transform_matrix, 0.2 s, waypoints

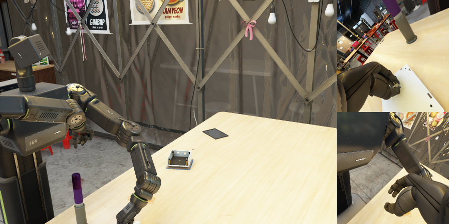R 275 33 306, -29 -7 -96, -22 98 -1, 21, tips 12 22 104, 20 56 105, 5 56 105, -9 34 55, -18 33 50. L 516 0 21, 0 0 -100, 45 89 0, 4, tips 13 -30 105, 21 -46 106, 5 -47 105, -8 -34 52, -17 -33 47. Base. Camera 1302 -807 837, -55 77 -31, 82 57 -5
right matrix: -0.932 -0.221 -0.286 0.275 -0.209 0.975 -0.072 0.033 0.295 -0.007 -0.955 0.306; gripper: 0.021; thumb: 0.012 0.022 0.104; index: 0.020 0.056 0.105; middle: 0.005 0.056 0.105; ring: -0.009 0.034 0.055; little: -0.018 0.033 0.050
left matrix: -0.893 0.451 0.003 0.516 0.451 0.893 0.000 0.000 -0.003 0.002 -1.000 0.021; gripper: 0.004; thumb: 0.013 -0.030 0.105; index: 0.021 -0.046 0.106; middle: 0.005 -0.047 0.105; ring: -0.008 -0.034 0.052; little: -0.017 -0.033 0.047
base: 0.000 0.000 0.000

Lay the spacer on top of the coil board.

right matrix: -0.932 -0.220 -0.288 0.275 -0.208 0.975 -0.074 0.032 0.297 -0.009 -0.955 0.306; little: -0.017 0.032 0.050
left matrix: -0.892 0.451 0.003 0.516 0.451 0.892 0.000 -0.001 -0.003 0.002 -1.000 0.047; gripper: 0.000; thumb: 0.014 -0.040 0.102; index: 0.019 -0.040 0.104; middle: 0.005 -0.042 0.104; ring: -0.008 -0.034 0.050; little: -0.017 -0.033 0.046
